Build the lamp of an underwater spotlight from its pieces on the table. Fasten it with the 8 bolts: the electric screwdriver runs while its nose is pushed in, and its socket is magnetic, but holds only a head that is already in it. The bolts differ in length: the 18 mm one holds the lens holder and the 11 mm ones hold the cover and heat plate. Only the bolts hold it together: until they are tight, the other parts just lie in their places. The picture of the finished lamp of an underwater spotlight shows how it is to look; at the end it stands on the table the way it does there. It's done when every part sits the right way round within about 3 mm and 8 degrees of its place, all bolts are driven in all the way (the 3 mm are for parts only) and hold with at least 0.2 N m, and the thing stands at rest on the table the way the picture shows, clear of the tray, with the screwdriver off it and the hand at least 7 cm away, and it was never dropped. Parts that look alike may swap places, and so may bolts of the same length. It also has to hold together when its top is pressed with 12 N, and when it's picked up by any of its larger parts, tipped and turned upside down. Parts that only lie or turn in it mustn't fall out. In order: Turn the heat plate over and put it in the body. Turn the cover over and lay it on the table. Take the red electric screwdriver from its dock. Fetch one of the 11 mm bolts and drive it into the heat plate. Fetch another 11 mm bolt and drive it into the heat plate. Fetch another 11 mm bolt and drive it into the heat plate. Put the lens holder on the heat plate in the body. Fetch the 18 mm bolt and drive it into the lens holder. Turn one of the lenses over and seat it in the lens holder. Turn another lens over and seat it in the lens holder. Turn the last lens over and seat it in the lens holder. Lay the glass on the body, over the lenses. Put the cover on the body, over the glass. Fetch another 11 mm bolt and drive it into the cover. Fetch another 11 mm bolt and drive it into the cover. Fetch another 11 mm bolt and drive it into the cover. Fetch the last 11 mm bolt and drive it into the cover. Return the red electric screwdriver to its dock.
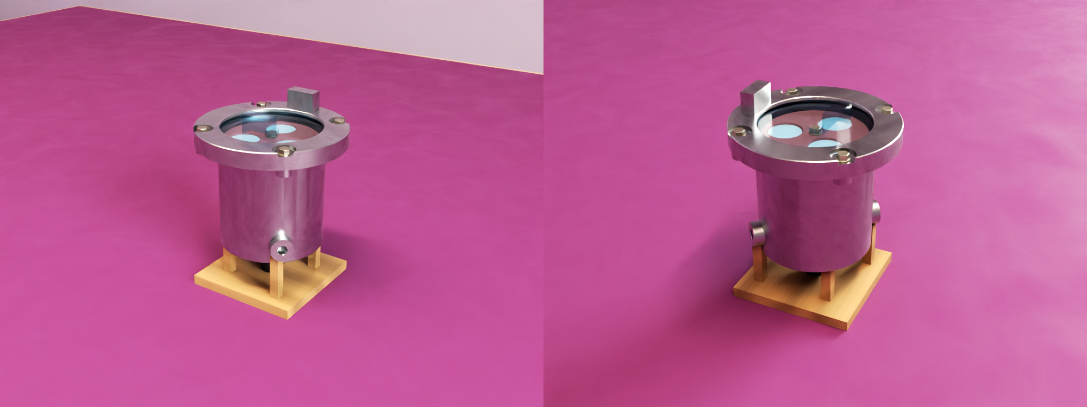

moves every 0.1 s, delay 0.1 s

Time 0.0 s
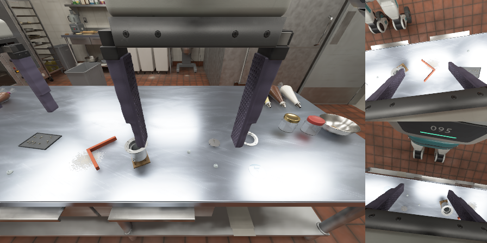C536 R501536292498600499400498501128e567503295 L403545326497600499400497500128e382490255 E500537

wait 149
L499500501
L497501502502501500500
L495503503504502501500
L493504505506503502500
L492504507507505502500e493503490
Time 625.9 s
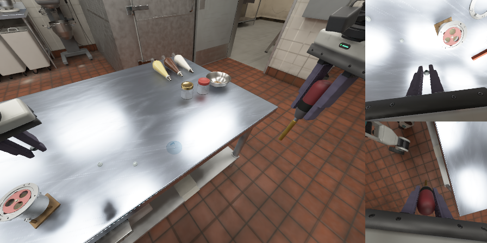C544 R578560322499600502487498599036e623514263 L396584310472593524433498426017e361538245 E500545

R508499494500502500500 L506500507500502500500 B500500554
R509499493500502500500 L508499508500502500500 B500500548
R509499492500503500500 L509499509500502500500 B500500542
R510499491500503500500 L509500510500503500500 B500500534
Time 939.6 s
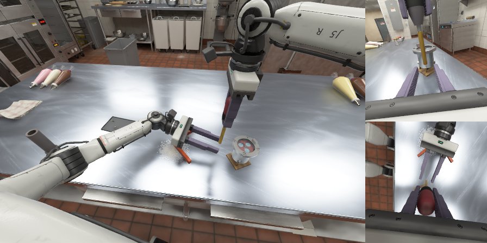C544 R534578332499600501515499599036e584515278 L534611334592520467466498406056e417588302 E518545

hold
hold
hold
hold
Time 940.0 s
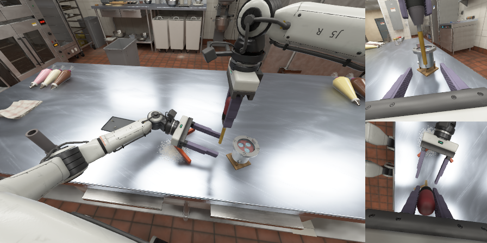C544 R534578332499600501515499599036e584515278 L534611334592520466466498406085e417588302 E518545

hold
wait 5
R500493500
R500486500
R500477500
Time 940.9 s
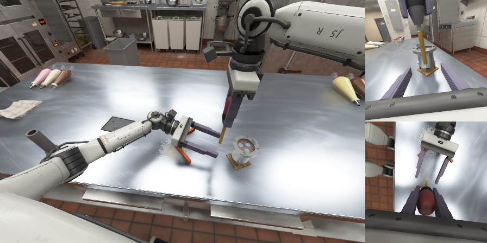C544 R534577332499600501515499599036e583515278 L534611334592520466466498406085e417588302 E518545

R500469500
R505472498 L505500498500500499500
R513483494 L512500496
R523493491 L519500494
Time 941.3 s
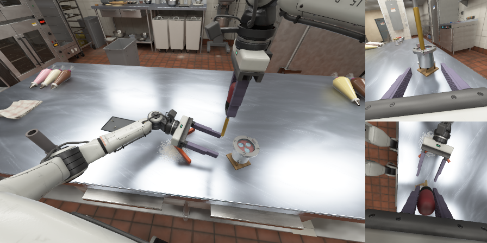C544 R535565332499600501515499599036e582510277 L535611333592519466466499406085e418588302 E518545

R529497489 L523499492500500499500
R532499488 L526500491
R533499488e526499483 L527500491500500499500
R533499488 L527500491
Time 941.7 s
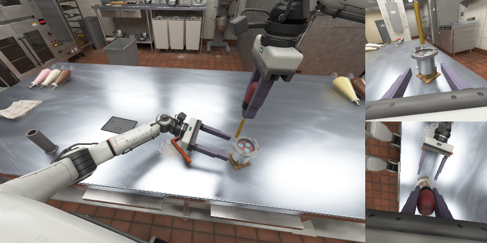C544 R546564327499600502515498599036e593510271 L544611330592518466466499406085e424590302 E518545

R532499487 L526502491500500499500
R528502488 L523503492
R522504491 L519503494500500500460
R513506494 L512502497500499500460
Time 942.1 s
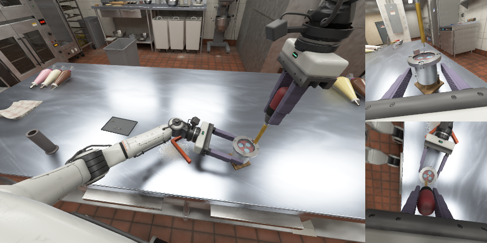C544 R560565322499600502515498599036e603511263 L556612326593516466465499406085e432592302 E518545

R504507498 L504501499500499500460
R500507500 L500500499
R499505500 L500500500500500500460
R500502500 L500499501500500500490
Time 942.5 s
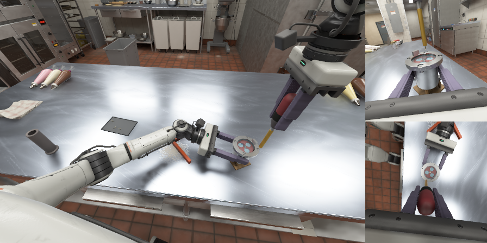C544 R564568320499600501515499599036e606513261 L559613325593516466466499406066e435592302 E518545

L500499501500500500490
L500499501500500500490
hold
hold
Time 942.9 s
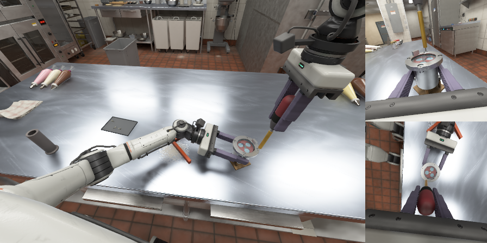C544 R564569320499600501515499599036e606513261 L559613325593516466466499406066e435592302 E518545

hold
hold
hold
hold
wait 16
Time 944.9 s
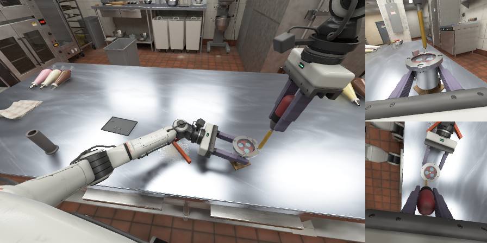C544 R564569320499600501515499599036e606513261 L559613325593517466466499406066e435592302 E518545

hold
hold
hold
hold
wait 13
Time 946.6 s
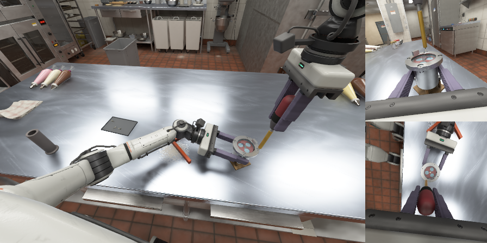C544 R564569320499600501515499599036e606513261 L559613325593517466466499406066e435592302 E518545

hold
hold
hold
hold
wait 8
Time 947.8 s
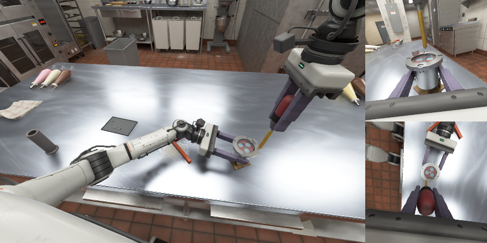C544 R564569320499600501515499599036e606513261 L559613325593517466466499406066e435592302 E518545

hold
hold
hold
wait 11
R500500500
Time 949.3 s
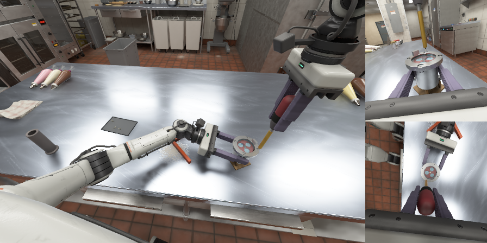C544 R564569320499600501515499599036e606513261 L559613325593517466466499406066e435592302 E518545

R500501501
R500502501
R499502501
hold
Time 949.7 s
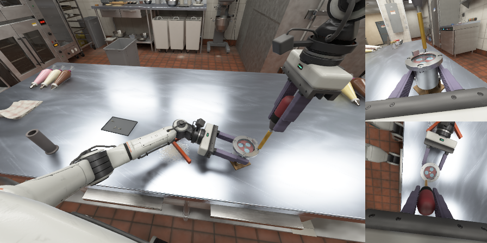C544 R564570321499600501515499599036e606513262 L559613325593517466466499406066e435592302 E518545

R500501500
hold
hold
hold
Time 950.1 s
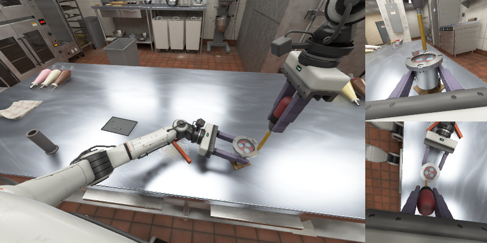C544 R563570321499600501515499599036e606514262 L559613325593517466466499406066e435592302 E518545

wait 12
R500500500
R500503500
R500505500
R500506500
R500506500
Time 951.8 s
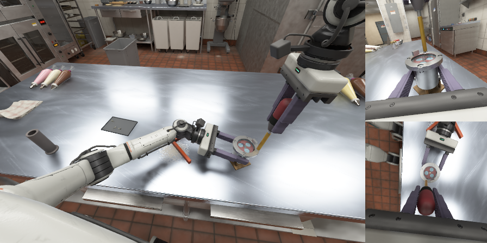C544 R563571321499600501515499599036e606514262 L559613325593517466466499406066e435592302 E518545

R500507500
hold
hold
R500505500
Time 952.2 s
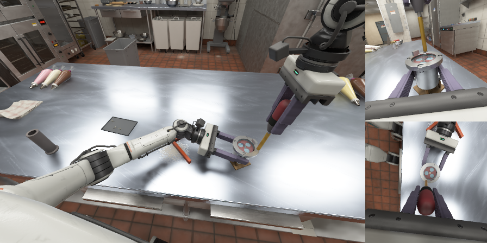C544 R563572321499600501515499599036e607515262 L559613325593517466466499406066e435592302 E518545

R500506500
hold
hold
R500506500
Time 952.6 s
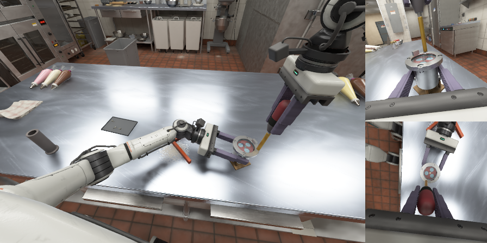C544 R563573321499600501515499599036e607515262 L559613325593517466466499406066e435592302 E518545

hold
hold
hold
R500506500
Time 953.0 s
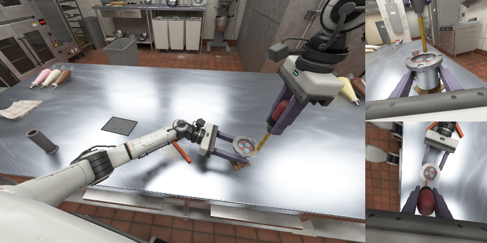C544 R563573321500600501515499599036e607515262 L559613325593517466466499406066e435592302 E518545

hold
hold
hold
R500506500
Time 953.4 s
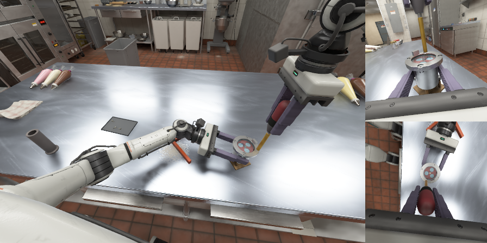C544 R563573321500600501515499599036e607515262 L559613325593517466466499406066e435592302 E518545

hold
hold
hold
R500506500
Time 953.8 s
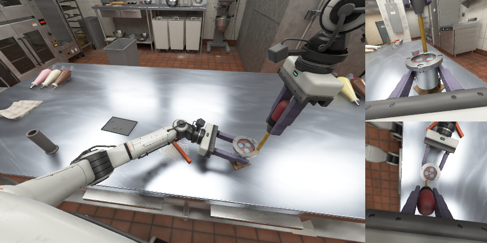C544 R563573321499600501515499599036e607515262 L559613325593517466466499406066e435592302 E518545

hold
hold
R500506500
hold
